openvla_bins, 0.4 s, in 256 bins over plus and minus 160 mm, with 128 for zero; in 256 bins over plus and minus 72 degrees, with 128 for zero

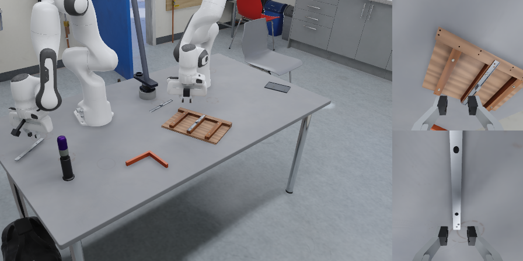R -738 19 1633, -4 85 53, -96 -19 22, 28. L -48 -156 1847, -5 85 53, 100 6 -1, 30. Camera 986, 4 -84 -54

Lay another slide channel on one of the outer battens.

128 128 128 128 128 128 88 81 100 169 130 94 106 97
